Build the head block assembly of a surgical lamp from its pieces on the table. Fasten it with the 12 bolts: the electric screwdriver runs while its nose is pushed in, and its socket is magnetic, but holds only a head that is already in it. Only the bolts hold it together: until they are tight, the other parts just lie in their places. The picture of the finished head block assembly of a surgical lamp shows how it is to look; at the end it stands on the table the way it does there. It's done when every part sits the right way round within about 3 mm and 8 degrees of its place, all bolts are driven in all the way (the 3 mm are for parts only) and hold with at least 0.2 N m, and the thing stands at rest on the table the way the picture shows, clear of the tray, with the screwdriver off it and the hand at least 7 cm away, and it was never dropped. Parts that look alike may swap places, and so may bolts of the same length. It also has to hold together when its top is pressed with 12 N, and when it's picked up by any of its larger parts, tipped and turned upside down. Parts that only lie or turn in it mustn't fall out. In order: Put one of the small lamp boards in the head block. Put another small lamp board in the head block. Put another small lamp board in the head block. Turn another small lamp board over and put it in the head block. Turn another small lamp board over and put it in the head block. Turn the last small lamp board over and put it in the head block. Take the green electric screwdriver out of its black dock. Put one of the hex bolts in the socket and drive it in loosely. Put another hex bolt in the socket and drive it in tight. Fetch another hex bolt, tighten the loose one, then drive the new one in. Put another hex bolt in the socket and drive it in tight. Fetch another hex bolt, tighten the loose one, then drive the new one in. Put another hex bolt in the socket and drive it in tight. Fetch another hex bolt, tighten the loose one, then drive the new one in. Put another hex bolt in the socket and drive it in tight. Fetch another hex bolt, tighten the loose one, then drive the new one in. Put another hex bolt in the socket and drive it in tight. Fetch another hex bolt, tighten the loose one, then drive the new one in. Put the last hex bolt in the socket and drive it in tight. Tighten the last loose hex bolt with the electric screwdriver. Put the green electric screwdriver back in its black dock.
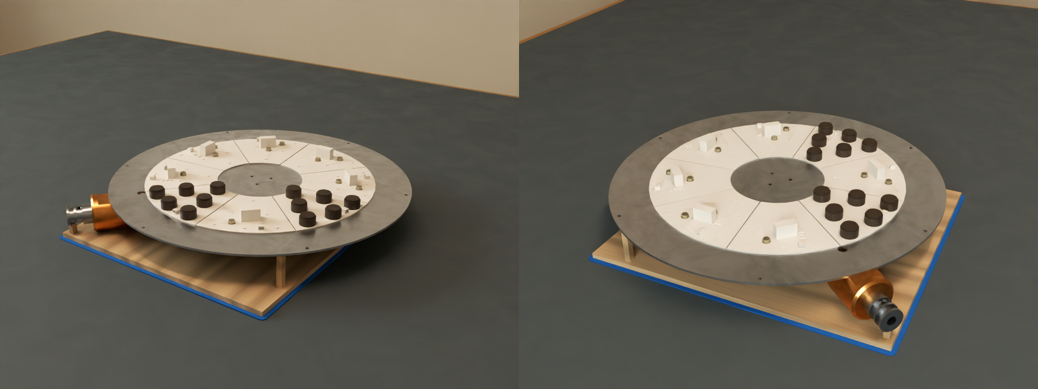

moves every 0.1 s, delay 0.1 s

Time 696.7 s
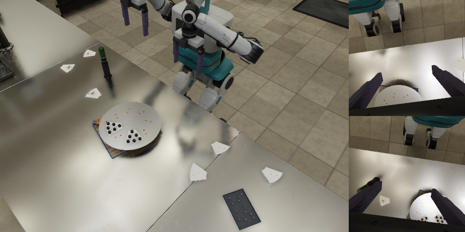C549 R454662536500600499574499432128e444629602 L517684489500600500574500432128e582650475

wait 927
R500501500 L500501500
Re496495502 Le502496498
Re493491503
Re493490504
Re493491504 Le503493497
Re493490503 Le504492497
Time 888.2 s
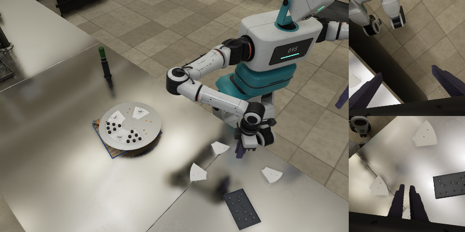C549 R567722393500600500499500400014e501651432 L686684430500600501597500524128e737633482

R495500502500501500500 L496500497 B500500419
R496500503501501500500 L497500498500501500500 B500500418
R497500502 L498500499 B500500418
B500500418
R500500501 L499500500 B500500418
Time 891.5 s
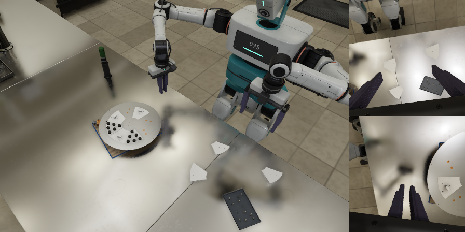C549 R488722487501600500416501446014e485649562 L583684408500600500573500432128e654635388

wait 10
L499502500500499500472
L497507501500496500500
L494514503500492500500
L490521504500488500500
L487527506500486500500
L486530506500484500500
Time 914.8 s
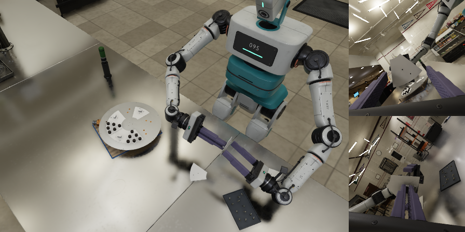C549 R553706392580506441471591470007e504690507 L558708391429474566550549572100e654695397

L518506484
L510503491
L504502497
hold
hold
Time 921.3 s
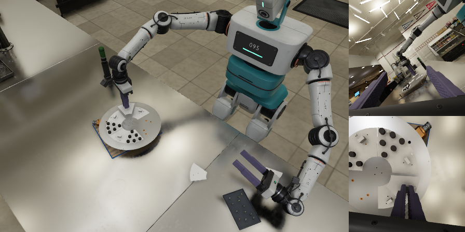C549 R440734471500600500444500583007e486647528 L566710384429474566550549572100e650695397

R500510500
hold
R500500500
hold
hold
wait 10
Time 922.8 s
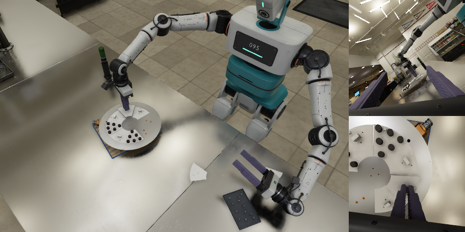C549 R439737471500600500444500583007e486650527 L566710384429474566550549572100e650695397

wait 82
R500501500
R500504500
R500505500
R500504499
R500503499
R501502498
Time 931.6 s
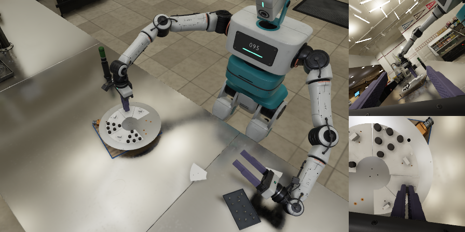C549 R439739471500600500444500583007e486651527 L566710384429474566550549572100e650695397

R501501498
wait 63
R500501500500500500515
R500501500500500500506
hold
hold
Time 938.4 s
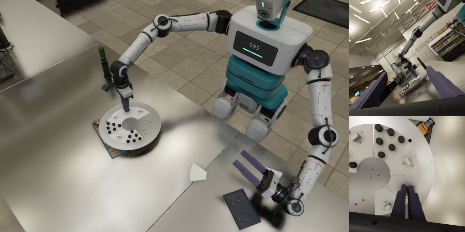C549 R440739470500600500444500583007e486651526 L566710384429474566550549572100e650695397

R500500500
R500493500 L502502500498500498500
R500485501 L505504501496500496500
R505478505 L509506501492500492500
R512476511 L512508502489500489500
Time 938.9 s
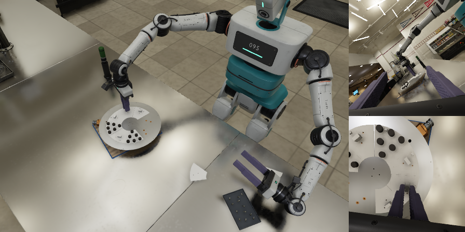C549 R440736470500600500444500583013e486649527 L567711384429478567551549570100e652694396

R521481522 L514509502488501487500
R529488530e497488549 L515510502488501486500
R533491533 L515510501487500486500
R535491533 L515511501487500486500
R536492534 L516510501487501486500
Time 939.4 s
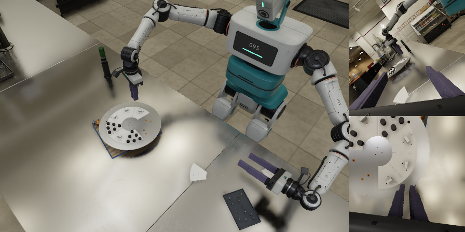C549 R452727483499600500444500583013e485641549 L575717385428512568564550558100e668683394

R534492534e507508546 L516510501487501486500
R532493533 L516510500487501487500
R530494531 L516509500487501487500
R524494524 L517510500487500486500
R516496516 L518510500487500486500
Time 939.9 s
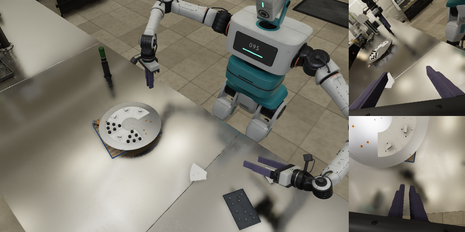C549 R471723500499600499444500583013e489644573 L584722385436546562577545545100e679673394

R508498508 L518509499487501486500
L517509499488501486500
L517509499488500486500
L518509499487500486500
L519508498487501486500
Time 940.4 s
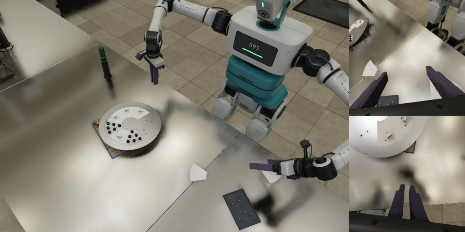C549 R475721504500600500444500583013e491646578 L593728384453575547588533535100e686666396

L518508498487501486500
L518507498487501486500
L519507499487501486500
L519507499488500486500
L519506499488500486500
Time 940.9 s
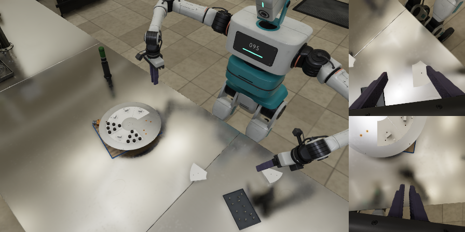C549 R475722505500600500444500583013e491646578 L604732383476594525595517527100e689662397

L518508498488501487500e497496498
L517510498488501487500
L513512499491501490500
L509516500494501493500
R500500500 L505519499
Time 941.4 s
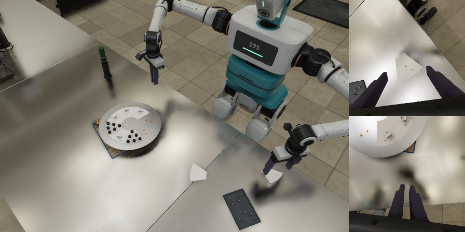C549 R475722505500600500444500583013e491645578 L613737382499600504597500525100e687662396

L501519500499500499500
L500512500
hold
hold
hold
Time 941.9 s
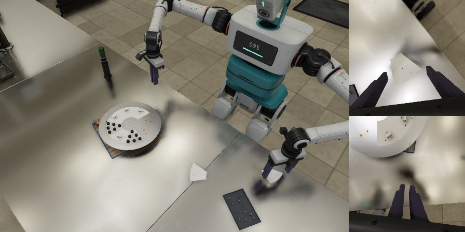C549 R475722505500600500444500583013e491645578 L614744382502600501597498525100e686664396

hold
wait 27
L500504500
L500510500
L500514500
L500513500
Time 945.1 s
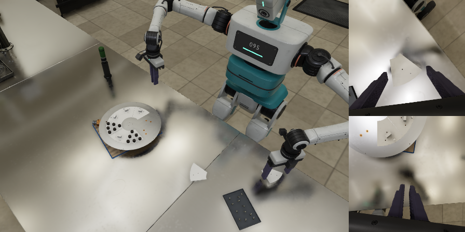C549 R475722505500600500444500583013e491645578 L614747382502600501597498525100e686664396

L500509500
hold
hold
L500500500500500500494
hold
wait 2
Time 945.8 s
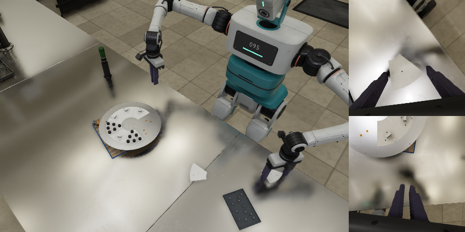C549 R475722505500600500444500583013e491645578 L614750382502600501597498525100e685666395

hold
L500500500500500500494
hold
L500500500500500500494
hold
